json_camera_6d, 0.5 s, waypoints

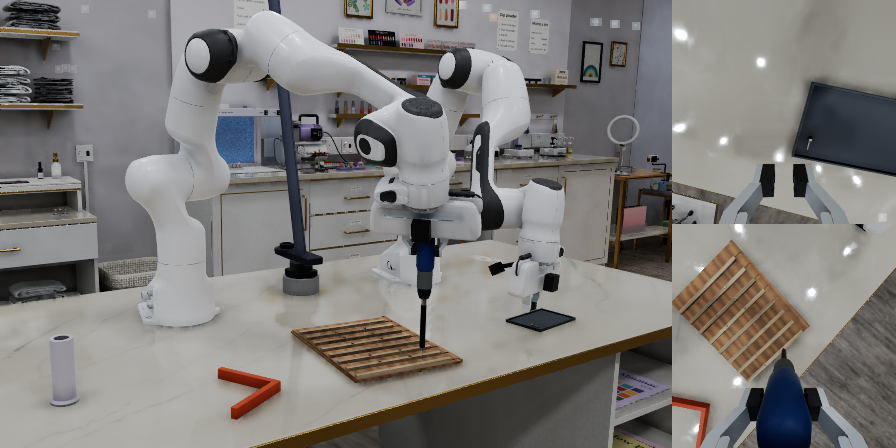R 168 47 1285, 9 87 49, 96 6 -28, 34. L 442 185 1566, -9 98 16, 63 -7 78, 15. Camera 509, 1 -98 -17
{"right": {"position": [0.168, 0.047, 1.285], "rotation": [0.274, -0.497, 0.823, 0.958, 0.064, -0.281], "gripper": 0.034}, "left": {"position": [0.442, 0.185, 1.566], "rotation": [-0.773, -0.170, 0.611, 0.628, -0.069, 0.775], "gripper": 0.015}}

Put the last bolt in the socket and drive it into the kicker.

{"right": {"position": [0.167, 0.048, 1.286], "rotation": [0.273, -0.497, 0.823, 0.958, 0.063, -0.280], "gripper": 0.000}, "left": {"position": [0.469, 0.209, 1.582], "rotation": [-0.687, -0.134, 0.714, 0.726, -0.107, 0.679], "gripper": 0.018}}
